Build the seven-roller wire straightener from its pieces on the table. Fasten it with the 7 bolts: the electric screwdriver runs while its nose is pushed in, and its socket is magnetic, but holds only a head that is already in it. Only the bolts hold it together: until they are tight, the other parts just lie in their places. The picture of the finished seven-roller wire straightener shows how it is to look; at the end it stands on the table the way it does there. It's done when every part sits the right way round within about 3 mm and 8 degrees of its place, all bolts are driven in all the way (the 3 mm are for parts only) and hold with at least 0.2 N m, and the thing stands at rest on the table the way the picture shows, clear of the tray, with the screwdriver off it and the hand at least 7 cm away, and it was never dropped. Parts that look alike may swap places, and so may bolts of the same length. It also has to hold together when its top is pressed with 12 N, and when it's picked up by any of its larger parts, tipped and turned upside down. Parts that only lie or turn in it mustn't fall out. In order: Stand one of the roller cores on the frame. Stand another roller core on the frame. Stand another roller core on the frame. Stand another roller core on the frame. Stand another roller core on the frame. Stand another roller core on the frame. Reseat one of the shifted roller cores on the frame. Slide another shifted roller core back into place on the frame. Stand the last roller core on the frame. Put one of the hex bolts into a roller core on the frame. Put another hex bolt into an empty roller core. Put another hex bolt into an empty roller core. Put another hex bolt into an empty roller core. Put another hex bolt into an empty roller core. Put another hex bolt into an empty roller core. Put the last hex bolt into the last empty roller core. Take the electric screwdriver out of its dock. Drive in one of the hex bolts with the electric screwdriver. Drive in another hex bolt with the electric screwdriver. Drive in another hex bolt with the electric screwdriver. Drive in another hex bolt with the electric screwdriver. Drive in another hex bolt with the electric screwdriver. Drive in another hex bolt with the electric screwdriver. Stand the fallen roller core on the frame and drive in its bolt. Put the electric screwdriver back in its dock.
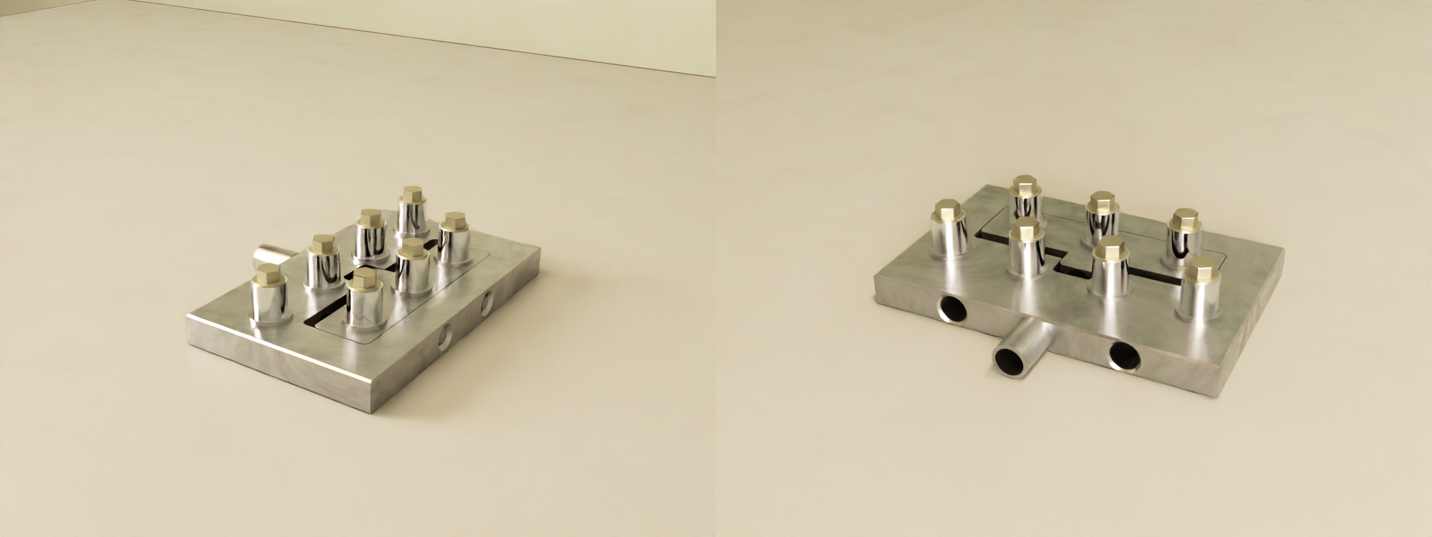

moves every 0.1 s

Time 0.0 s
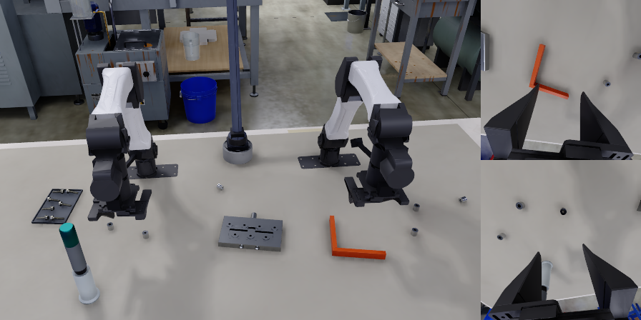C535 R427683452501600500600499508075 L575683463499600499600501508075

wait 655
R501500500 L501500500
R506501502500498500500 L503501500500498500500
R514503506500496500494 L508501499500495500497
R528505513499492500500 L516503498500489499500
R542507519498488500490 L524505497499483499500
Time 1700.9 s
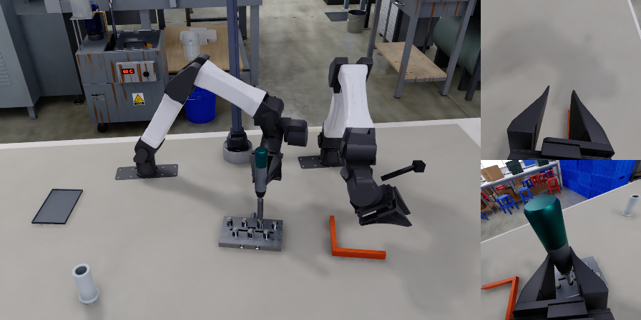C535 R508668460477539411403490521030 L600687450560578485479497402040

R500493499
hold
R500492499494501500500
hold
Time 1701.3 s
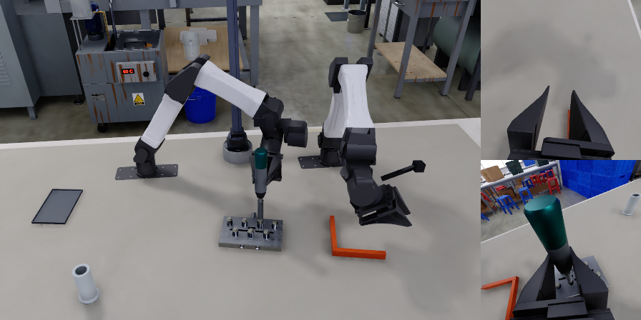C535 R508668460477539411403491521030 L600687450560578485479497402040

hold
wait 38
R500492500
R500493500
R501495500495501500500
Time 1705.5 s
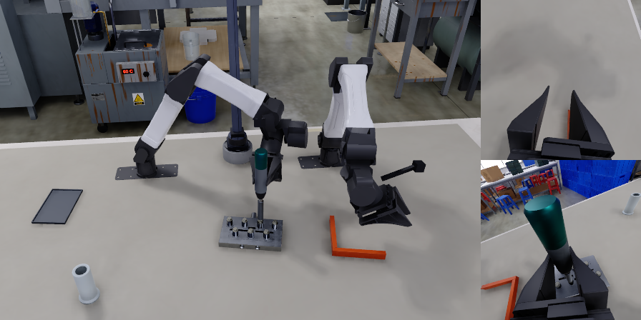C535 R509669460477539411403491521030 L600687450560578485479497402040

R500497500497501500500
R500499500498500500500
R500499500499500500500
hold
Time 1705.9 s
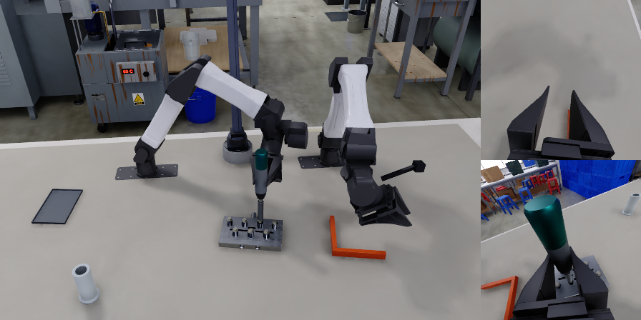C535 R508669460476539411403490521030 L600687450560578485479497402040

R500498500
R499497501
hold
R499497501
R499502502502500500500
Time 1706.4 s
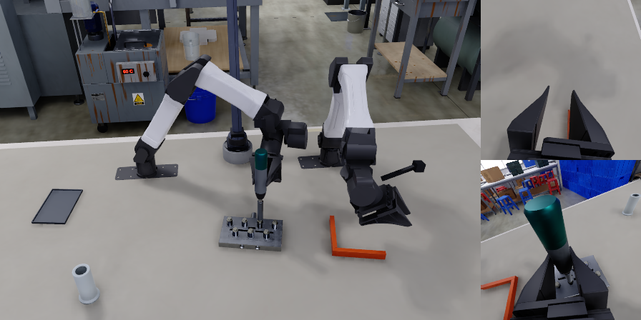C535 R508669460477539411403490521030 L600687450560578485479497402040

R500508503505499500500
R500515504509499500500
R501521505512498500500
R501523505
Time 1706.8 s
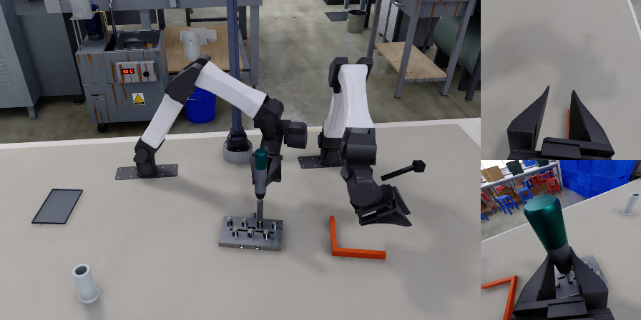C535 R508670461476540411403490521030 L600687450560578485479497402040

R502523504512498500500
hold
hold
R502520503510499501500
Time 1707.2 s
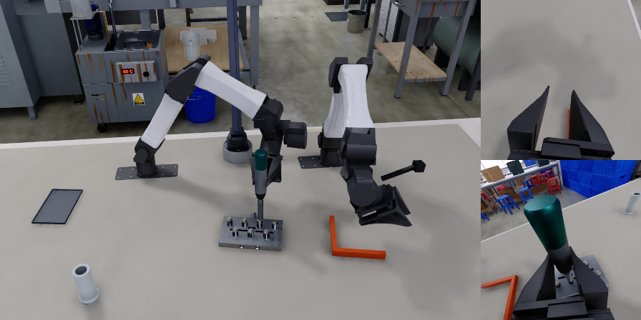C535 R508670461477540411403490521030 L600687450560578485479497402040

hold
hold
hold
hold
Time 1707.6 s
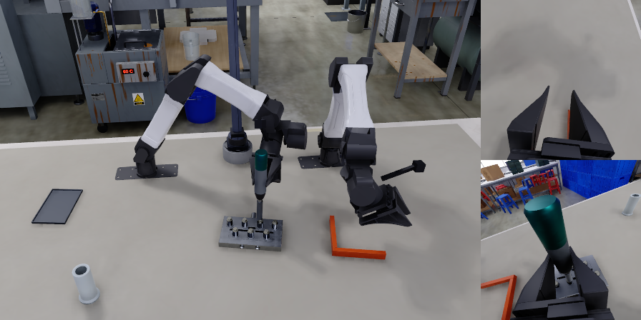C535 R508670461476540411403488521030 L600687450560578485479497402040

hold
hold
hold
hold
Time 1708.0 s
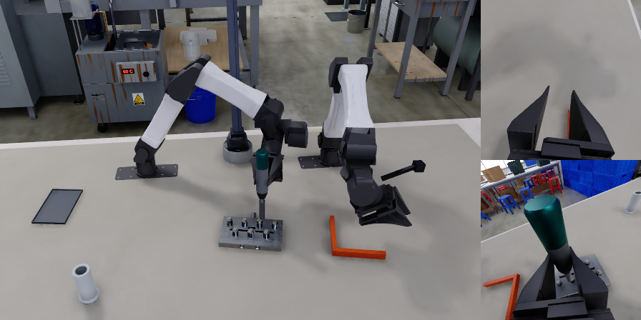C535 R509670461477540411403491521030 L600687450560578485479497402040

hold
hold
hold
hold
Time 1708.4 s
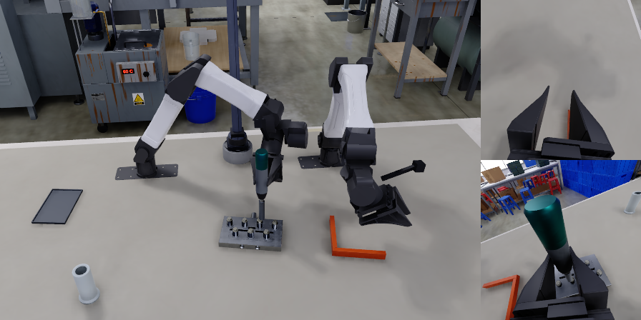C535 R509670461477540411403491521030 L600687450560578485479497402040

hold
hold
hold
hold
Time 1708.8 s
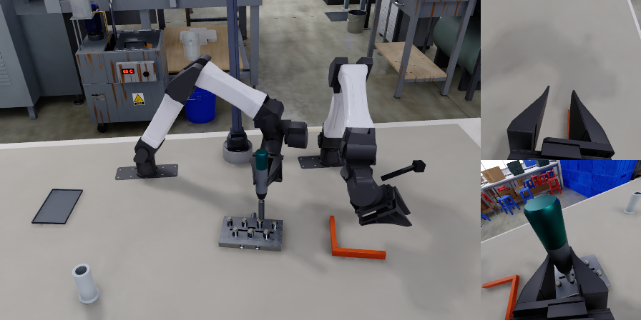C535 R508670461477540411403490521030 L600687450560578485479497402040

hold
hold
hold
hold
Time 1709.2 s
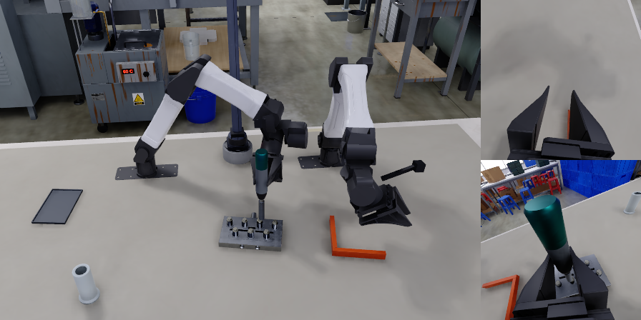C535 R508670461477540411403490521030 L600687450560578485479497402040

hold
hold
hold
hold
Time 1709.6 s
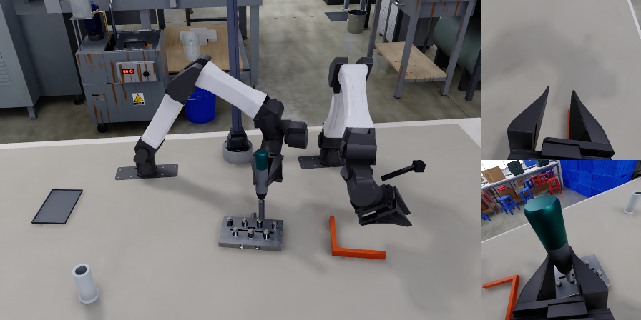C535 R509670461477540411403490521030 L600687450560578485479497402040

hold
hold
hold
hold
